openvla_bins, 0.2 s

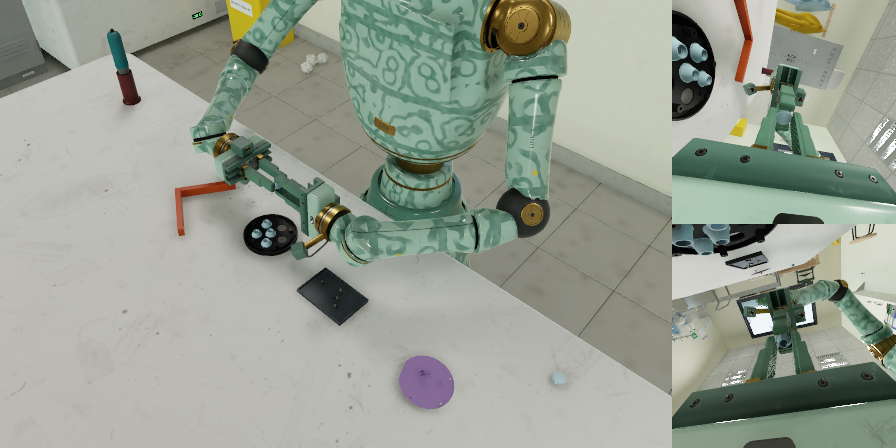R -118 -83 1129, 72 49 -49, 69 -51 51, 22. L -104 -73 1119, -72 -50 48, 1 -70 -71, 21. Camera 1630, 0 -71 -71

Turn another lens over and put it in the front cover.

128 128 128 128 128 128 45 128 128 128 128 128 128 25
